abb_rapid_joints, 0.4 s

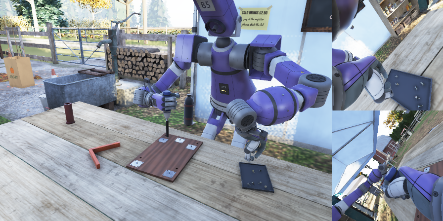R joints 40 38 -16 113 124 -59 19, 390 -50 202, -53 84 5, 85 53 1, 0, tips 35 64 102, 20 38 68, 5 37 67, -9 34 62. L joints 105 47 -84 86 96 -115 -156, 446 280 56, 0 -6 -100, 96 -29 1, 4, tips 18 -33 107, 18 -61 108, 6 -43 74, -10 -40 66. Torso joints 355. Base. Camera 1186 430 498, -77 -54 -35, -58 82 0
T_ROB_R: MoveAbsJ [40.5,38.4,-15.5,112.9,124.0,-58.8,19.1], vmax, fine, tool0;
T_ROB_R: g_MoveTo 0.0;
T_ROB_R: Set_thumb [35.0,64.3,102.3];
T_ROB_R: Set_index [20.3,38.1,67.7];
T_ROB_R: Set_middle [5.1,37.2,67.1];
T_ROB_R: Set_ring [-9.0,33.9,61.5];
T_ROB_L: MoveAbsJ [105.0,47.5,-84.1,86.3,96.0,-115.2,-156.4], vmax, fine, tool0;
T_ROB_L: g_MoveTo 4.4;
T_ROB_L: Set_thumb [17.7,-32.8,106.8];
T_ROB_L: Set_index [18.1,-61.0,108.3];
T_ROB_L: Set_middle [6.4,-43.4,74.2];
T_ROB_L: Set_ring [-10.2,-40.5,65.7];
Set_torso [354.8];
Set_base [0.0,0.0,0.0];

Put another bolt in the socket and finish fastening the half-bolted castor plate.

T_ROB_R: MoveAbsJ [40.8,38.6,-15.6,113.2,123.8,-58.8,19.5], vmax, fine, tool0;
T_ROB_R: Set_thumb [34.5,65.8,101.9];
T_ROB_R: Set_index [21.8,45.1,57.7];
T_ROB_R: Set_middle [4.8,44.2,58.1];
T_ROB_R: Set_ring [-9.6,43.9,53.6];
T_ROB_L: MoveAbsJ [107.7,47.2,-89.1,87.2,95.3,-114.5,-156.4], vmax, fine, tool0;
T_ROB_L: g_MoveTo 4.6;
T_ROB_L: Set_thumb [17.8,-32.6,106.9];
T_ROB_L: Set_index [18.1,-60.2,108.1];
T_ROB_L: Set_middle [6.3,-43.5,73.8];
T_ROB_L: Set_ring [-10.2,-40.5,65.8];
Set_torso [353.2];
